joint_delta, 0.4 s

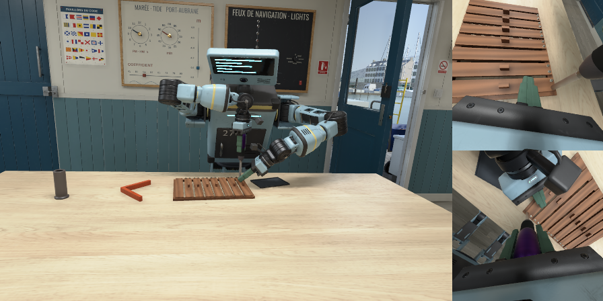R joints 141 22 -95 117 105 -84 34, 394 -42 909, 0 -1 -100, 87 -50 0, 34. L joints 122 28 -109 104 120 -30 132, 452 -44 789, -13 -74 -66, -98 18 -1, 0. Torso joints 312. Base. Camera 1620 -242 1194, -97 11 -23, 10 99 4

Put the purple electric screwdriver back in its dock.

R503501506497508495497466 L499498497498498499500501
